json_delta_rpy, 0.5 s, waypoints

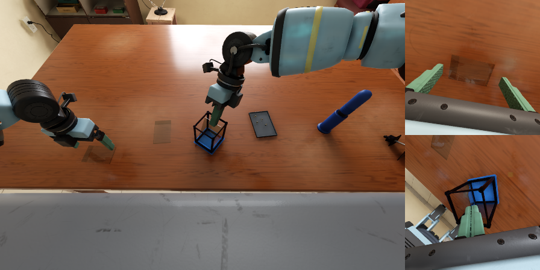R 470 -36 869, -33 25 -91, 72 -55 -41, 0. L 418 357 810, 0 0 -100, -7 -100 0, 110. Base. Head 0 60. Camera 186 0 1279, 50 0 -87, 0 -100 0

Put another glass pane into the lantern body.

{"right": {"position": {"x": -2.2, "y": 2.2, "z": -4.4}}, "base": {"forward": 0.0, "left": -0.1, "turn_left": 0.0}, "head": {"pan": -0.1, "tilt": -0.2}}
